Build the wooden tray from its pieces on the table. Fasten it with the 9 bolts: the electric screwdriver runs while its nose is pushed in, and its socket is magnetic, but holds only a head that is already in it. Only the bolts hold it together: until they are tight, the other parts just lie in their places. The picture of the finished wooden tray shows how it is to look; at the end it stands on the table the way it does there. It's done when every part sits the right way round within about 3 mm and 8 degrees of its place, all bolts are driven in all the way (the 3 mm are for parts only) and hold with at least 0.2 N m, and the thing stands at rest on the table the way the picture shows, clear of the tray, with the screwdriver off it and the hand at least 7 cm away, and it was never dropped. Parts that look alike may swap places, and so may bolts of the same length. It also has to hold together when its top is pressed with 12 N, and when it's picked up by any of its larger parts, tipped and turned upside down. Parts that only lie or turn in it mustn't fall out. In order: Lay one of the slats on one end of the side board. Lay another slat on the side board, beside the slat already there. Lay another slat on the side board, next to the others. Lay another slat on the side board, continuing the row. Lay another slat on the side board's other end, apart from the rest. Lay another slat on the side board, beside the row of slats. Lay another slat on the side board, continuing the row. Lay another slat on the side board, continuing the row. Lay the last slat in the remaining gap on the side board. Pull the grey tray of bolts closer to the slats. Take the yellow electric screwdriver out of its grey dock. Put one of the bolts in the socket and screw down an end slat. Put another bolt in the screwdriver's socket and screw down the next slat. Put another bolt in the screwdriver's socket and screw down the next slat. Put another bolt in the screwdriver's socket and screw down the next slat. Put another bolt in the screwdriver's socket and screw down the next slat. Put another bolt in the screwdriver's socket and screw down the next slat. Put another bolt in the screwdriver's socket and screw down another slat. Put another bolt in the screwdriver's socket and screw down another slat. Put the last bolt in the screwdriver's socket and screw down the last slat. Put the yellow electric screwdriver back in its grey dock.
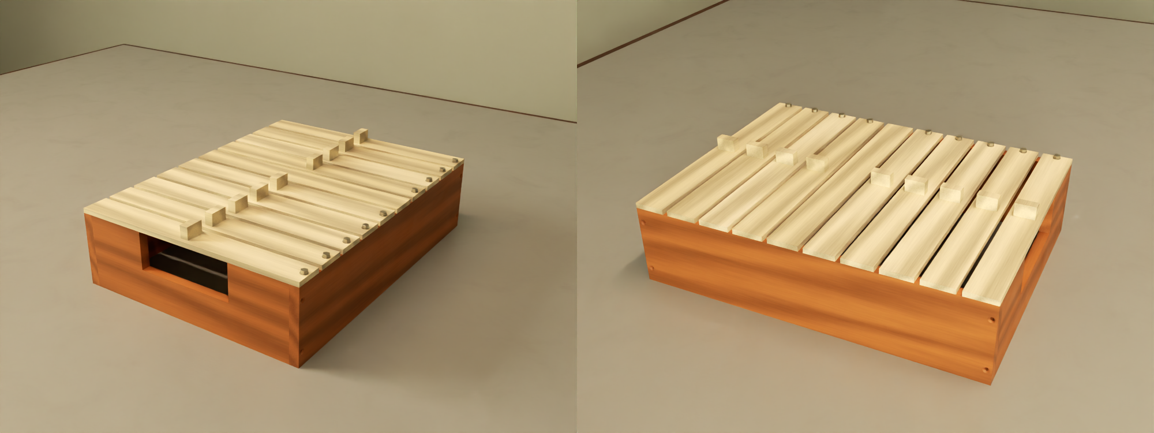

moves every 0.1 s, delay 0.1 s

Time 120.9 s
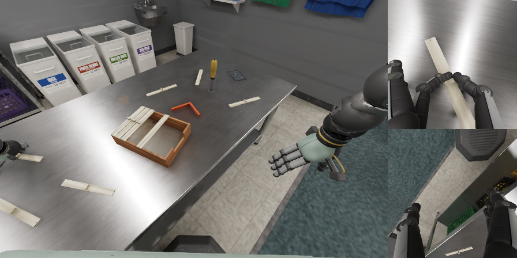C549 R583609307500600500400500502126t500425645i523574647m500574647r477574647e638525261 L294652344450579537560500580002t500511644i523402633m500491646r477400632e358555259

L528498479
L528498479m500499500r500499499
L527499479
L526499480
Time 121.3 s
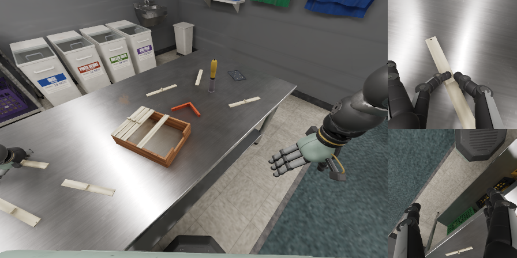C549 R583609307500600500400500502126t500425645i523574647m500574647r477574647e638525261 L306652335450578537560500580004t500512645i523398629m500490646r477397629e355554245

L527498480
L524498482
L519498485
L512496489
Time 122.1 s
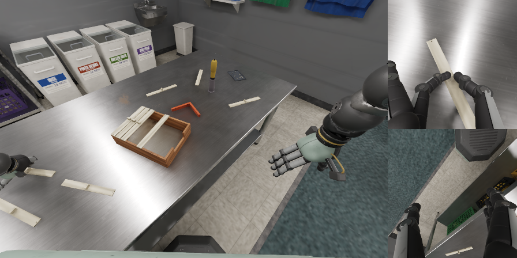C549 R583609307500600500400500502126t500425645i523574647m500574647r477574647e638525261 L317648327451579537560500580004t500512645i523397629m500490646r477397629e355555233

L499493499502495496500
L500492499504489492500t500502500m500498500
L501489500506482487500t500501500m500499500
L501486500507476483500t500504500m500497500
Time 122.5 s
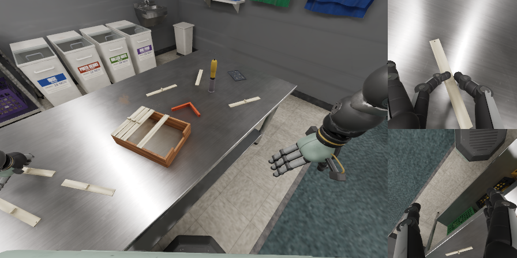C548 R583609307500600500400500502126t500425645i523574647m500574647r477574647e638525261 L317645327454582534546489588006t500513645i523397629m500489646r477397629e355554234

L500484499507471481500t500501500m500499500
L501484499507469481500t500503500m500497500
L502484499506468482500m500498500
L502484499505468483500t500504500m500496500
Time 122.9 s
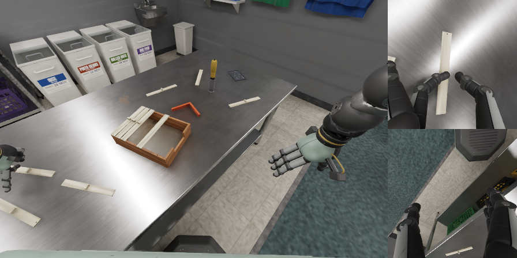C549 R583609307500600500400500502126t500425645i523574647m500574647r477574647e638525261 L318639327465590525498472596011t500515645i523397629m500486646r477397629e355553238

L502483500504468483500t500503500m500498500
L503485499502468484500t500503500m500497500
L503486498501469486500t500504500m500496500
L504490498501469487500
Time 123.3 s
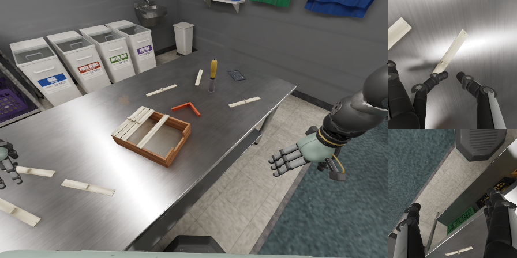C549 R583609307500600500400500502126t500425645i523574647m500574647r477574647e638525261 L319633326478596516448474581018t500519645i523397629m500483646r477397629e355551246

L505495497500468488500m500498500
L505501497498468489500
L504507497497468489500
L502511498497469490500e507497529
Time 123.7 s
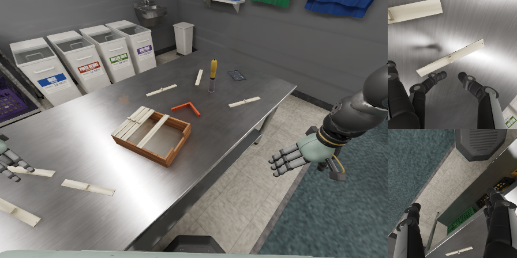C549 R583609307500600500400500502126t500425645i523574647m500574647r477574647e638525261 L321634325490599507412488547022t500521645i523397629m500481646r477397629e357550255

L501511499497471491500
L501509499497476493500
L501506499497484496500
L501501499498491498500
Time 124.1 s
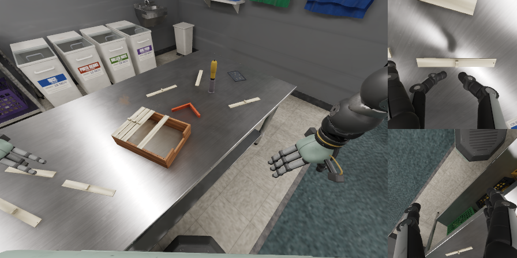C549 R583610307500600500400500502126t500425645i523574647m500574647r477574647e638526261 L321639325499600500401499514022t500521645i523397629m500481646r477397629e360551265

hold
hold
L501499499
hold
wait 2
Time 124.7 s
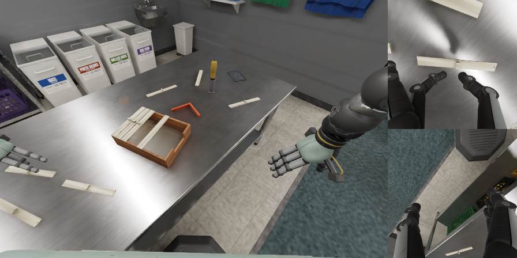C549 R583610307500600500400500502126t500425645i523574647m500574647r477574647e638526261 L321640325500600500401500511022t500521645i523397629m500481646r477397629e361552267

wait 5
L500501499
L498507499
L496514500501501500500
L494522500
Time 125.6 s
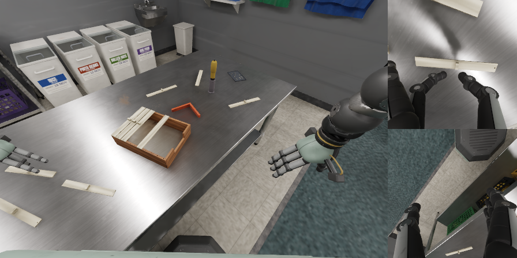C549 R583610307500600500400500502126t500425645i523574647m500574647r477574647e638526261 L320643325500600500401500511022t500521645i523397629m500481646r477397629e361553268

L493524500500501501500
L495520500
L498513500
L500507499
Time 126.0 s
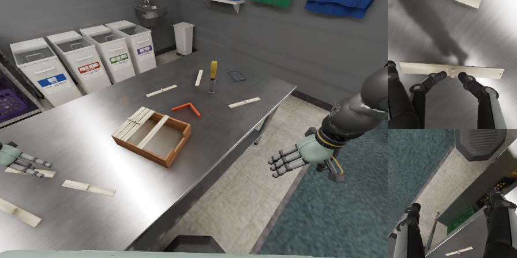C549 R583610307500600500400500502126t500425645i523574647m500574647r477574647e638526261 L318652325500600500401500512022t500521645i523397629m500481646r477397629e364557272

L501503499
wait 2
Lt500499500
Lt500495500m500504500
Lm500505500
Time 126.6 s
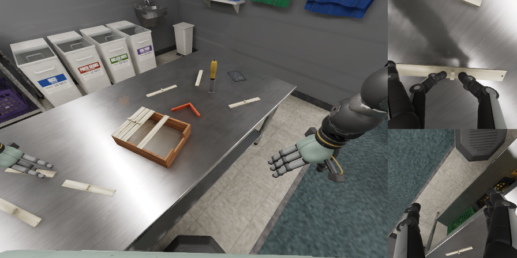C549 R583610307500600500400500502126t500425645i523574647m500574647r477574647e638526261 L318653326499600500401499512022t500521645i523397629m500481646r477397629e364558273

Lt500494500
Lt500494500m500505500
Lt500494500m500505500
Lt500494500m500505500
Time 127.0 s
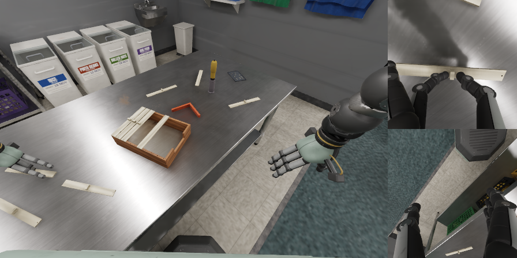C549 R583610307500600500400500502126t500425645i523574647m500574647r477574647e638526261 L317653326499600500401499512011t500515645i523397629m500487647r477397629e364558273

Lt500494500m500505500
Lt500494500m500501500
Lt500497499m500504499
Lt500493496i500503503m500511495r500503503
Lt500489494i500506505m500518491r500506505
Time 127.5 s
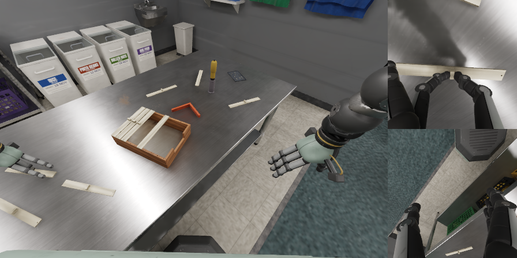C549 R583610307500600500400500502126t500425645i523574647m500574647r477574647e638526261 L317653326499600500401499512005t500511646i523397629m500489647r477397629e364558273

Lt500487494i500506505m500520490r500506505
Li500506505r500506505
Li500506505r500506505
Li500506505r500506505
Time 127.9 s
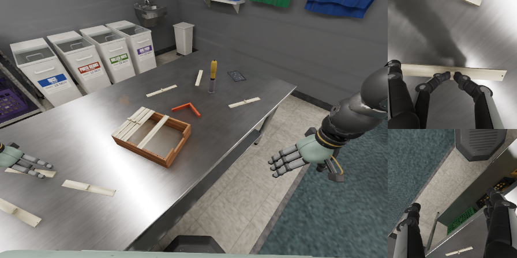C549 R583610307500600500400500502126t500425645i523574647m500574647r477574647e638526261 L318653326499600500401499512003t500511645i523404635m500491646r477404635e364558273

Li500506504r500507505
Li500504503
Li500503502
Li500503502r500502501
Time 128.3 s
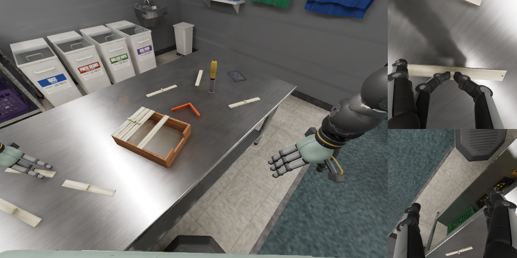C549 R583610307500600500400500502126t500425645i523574647m500574647r477574647e638526261 L318653326499600500401499512003t500511645i523412641m500491646r477412641e364558273

Li500501501r500502501
Li500501500r500502501
Lr500503502
L501498499i500499500r500503502
L502495499
L503489500r500501500
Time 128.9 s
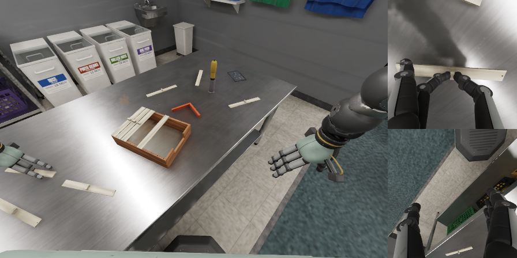C549 R583610307500600500400500502126t500425645i523574647m500574647r477574647e638526261 L318653326499600500401500512003t500511645i523414642m500491646r477415642e364557272

L505482500501498500500i500499499
L510476502500496500500i500502501
L519473506500493500500i500504502r500503501
L528474512500491500500i500504502r500504502
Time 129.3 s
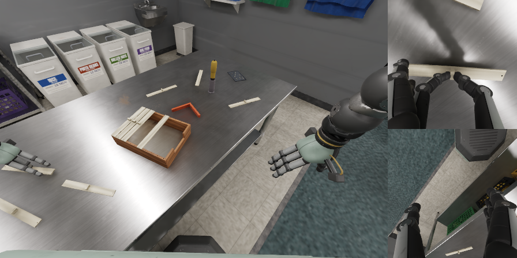C549 R583610307500600500400500502126t500425645i523574647m500574647r477574647e638526261 L321645327500600500400500508003t500511645i523413641m500490646r477416642e362553268

L536477515500489500500i500504502r500504502e499487498
Re499500501 L540480517500488499500i500504502r500504502e501484502
L542482517500488499500i500504502e502484505
L543483516500487500500e504486507
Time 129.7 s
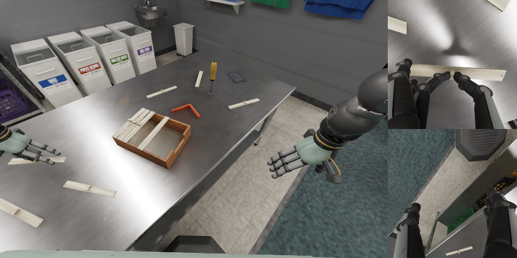C549 R583611307500600500400500502126t500425645i523574647m500574647r477574647e638526261 L336637334500600500400500492003t500510645i523418643m500491646r477421645e361548267

Re499500500 L545484518500487500500i500502501e506484512
L544489518500487500500i500502501
L543488519500487500500e509490517
L544488519500487499500
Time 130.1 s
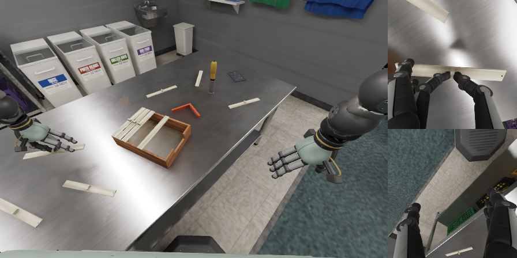C549 R583611307500600500400500502126t500425645i523574647m500574647r477574647e638526261 L354631342499600500404499472003t500510645i523421645m500491646r477422645e363543272

L545490517500487499500e513488520
L547490517500487499500e515486521
L546488518500487500500
L547490520500487500500e519489527
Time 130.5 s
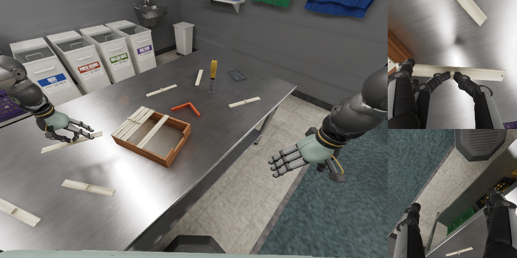C549 R583610307500600500400500502126t500425645i523574647m500574647r477574647e638525261 L374625350500600500411500454002t500510645i523421645m500491646r477422645e369536281

L545494519500487500500e521488527
L545494520500487499500
L543494519500488499500
L544495519500488500500e527491526
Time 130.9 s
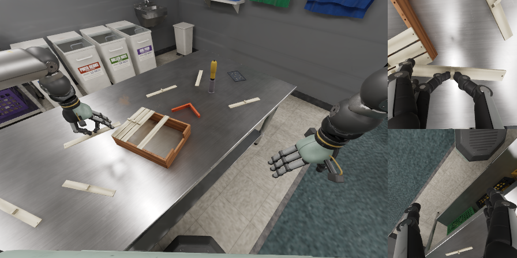C549 R583611307500600500400500502126t500425645i523574647m500574647r477574647e638526261 L393624359500600500422500438002t500510645i523421645m500491646r477422645e378534292

L544495519500488500500
L545495519501487500500e530495525
L543497517501487500500
L542499517500488500500
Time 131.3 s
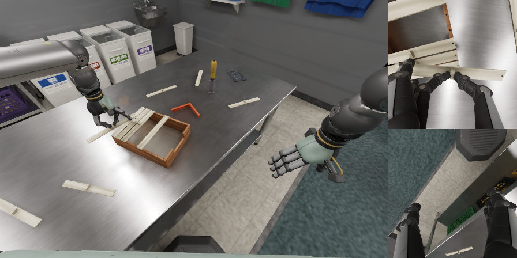C549 R583610307500600500400500502126t500425645i523574647m500574647r477574647e638526261 L412622368500600500434500424002t500510645i523421645m500491646r477422645e390531302

L541502516500488499500e535498523
L540505516501489499500
L536508514501490500500
L529510511500491500500
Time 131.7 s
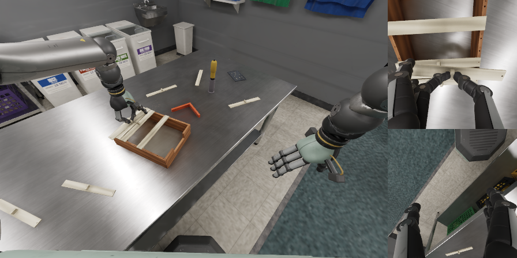C549 R583610307500600500400500502126t500425645i523574647m500574647r477574647e638526260 L430624375500600500448500414002t500510645i523421645m500491646r477422645e403531311

L519509507500494500500
L510506503501497500500
hold
hold
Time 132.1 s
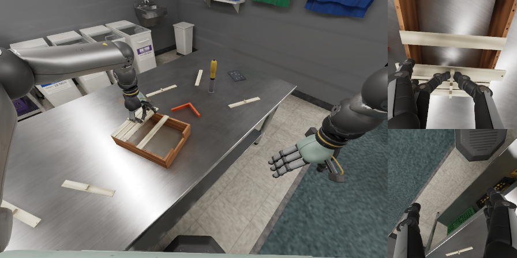C549 R583610306500600500400500502126t500425645i523574647m500574647r477574647e638526260 L437627378500600500456500410002t500510645i523421645m500491646r477422645e408534313

L499499499500500499500
hold
hold
hold
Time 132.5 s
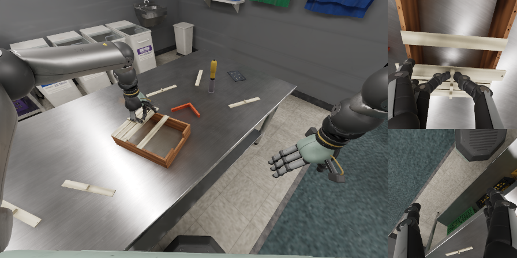C549 R583610307500600500400500502126t500425645i523574647m500574647r477574647e638526260 L437627379500600500456500410002t500510645i523421645m500491646r477422645e408534313

hold
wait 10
L499503498
L499510498500499501500e506504503
L499515498
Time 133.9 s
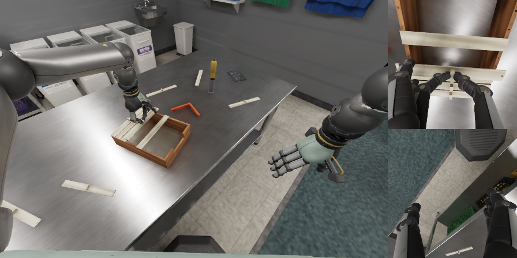C549 R583610307500600500400500502126t500425645i523574647m500574647r477574647e638526260 L437629378500600500456500410002t500510645i523421645m500491646r477422645e409534314

L499515499
L499511499500500500500
L500507498
hold
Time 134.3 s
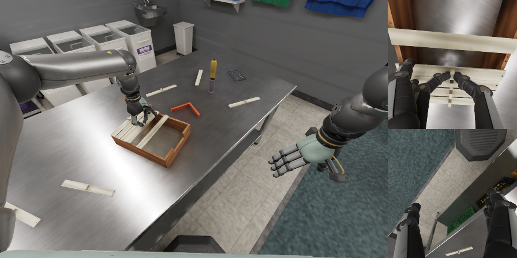C549 R583610307500600500400500502126t500425645i523574647m500574647r477574647e638526260 L437634378499600500456499410002t500510645i523421645m500491646r477422645e409537314

L499500497
hold
L500499499m500520490
L501500500
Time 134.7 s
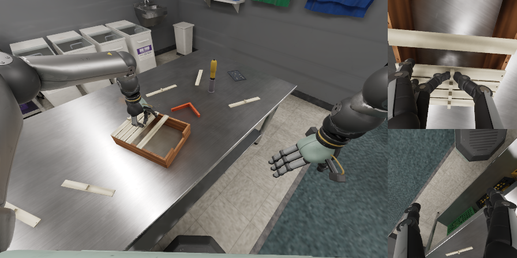C549 R583610307500600500400500502126t500425645i523574647m500574647r477574647e638526260 L437634378499600500456499410002t500510645i523421645m500490646r477422645e409537314

L501500501
hold
L499499501
hold
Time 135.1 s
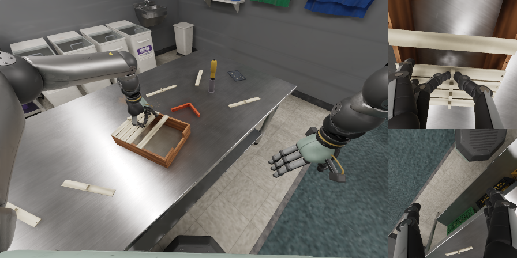C549 R583610307500600500400500502126t500425645i523574647m500574647r477574647e638526261 L437634379499600499456499410002t500511645i523421645m500491646r477422645e410537315

L498500500
Lm500516492
L499500498500500500500
L500500498t500495498m500508497
Lt500501500m500501500
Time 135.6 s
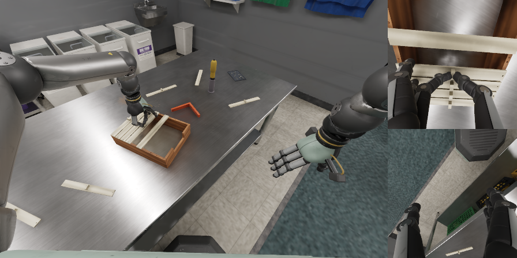C549 R583610307500600500400500502126t500425645i523574647m500574647r477574647e638526260 L437634378499600499456499410000t500509644i523421645m500493645r477422645e409537315

Lt500503500i500497499m500497500r500497499
Lt500503500i500496498m500497500r500496498
Lt500503500m500497500r500496498
Lt500503500m500497500
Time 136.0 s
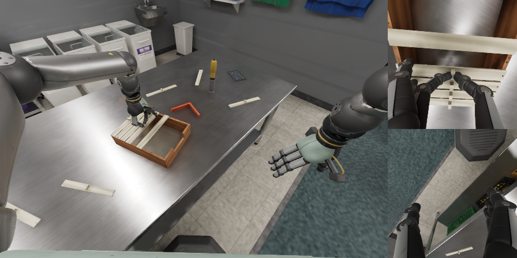C549 R583610307500600500400500502126t500425645i523574647m500574647r477574647e638526260 L437634378499600499456499410003t500511644i523418644m500491645r477419644e409537314

Lt500507501i500493496m500494501r500493496
Lt500507501i500488492r500487492
Lt500507501i500487492m500495501r500487491
Lt500506501i500488491r500488491
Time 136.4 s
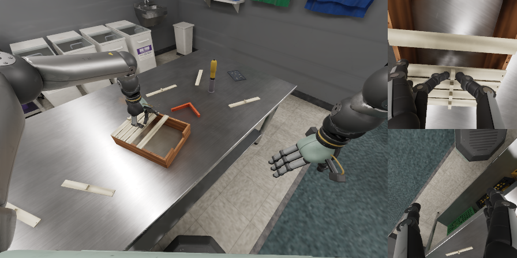C549 R583610307500600500400500502126t500425645i523574647m500574647r477574647e638526260 L437634378499600499456499410014t500517645i523408637m500486646r477408637e409537314

L500499499t500505500i500491493r500491493
Li500494495r500493495
L500496499m500499500
L499492499t500499500i500498498m500498500
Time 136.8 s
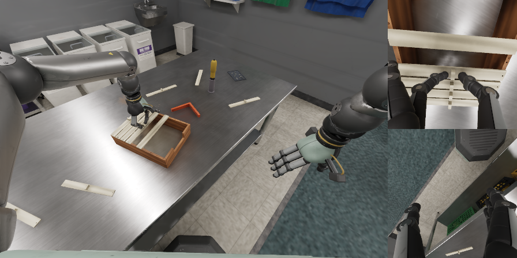C549 R583610307500600500400500502126t500425645i523574647m500574647r477574647e638526260 L437634378499600499456499410020t500521645i523399630m500484646r477398630e410537314

L499486499t500499500m500497500
L500480498
L500480498
L499484498m500499500
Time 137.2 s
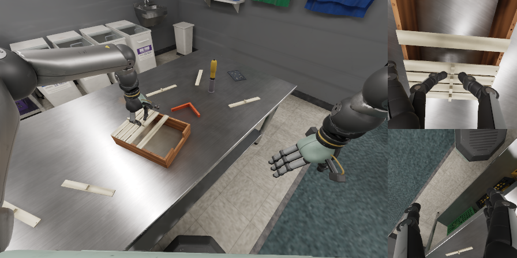C549 R583610307500600500400500502126t500425645i523574647m500574647r477574647e638526260 L437627378499600500456499410021t500521645i523398629m500482646r477398629e409533313

L499491499
L499496499
hold
hold
hold
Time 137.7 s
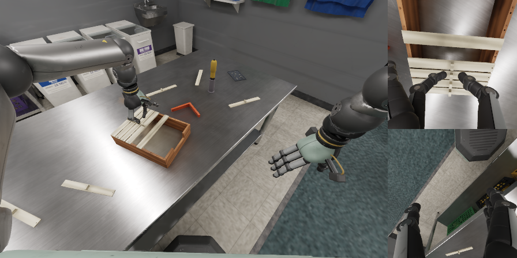C549 R583610307500600500400500502126t500425645i523574647m500574647r477574647e638526260 L437625378499600499456499410022t500521645i523398629m500481646r477398630e409532313

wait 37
Ri500503499r500503499
Ri500512495r500512495
Ri500518491r500518491
Ri500518490r500518490
Ri500518487r500518487
hold
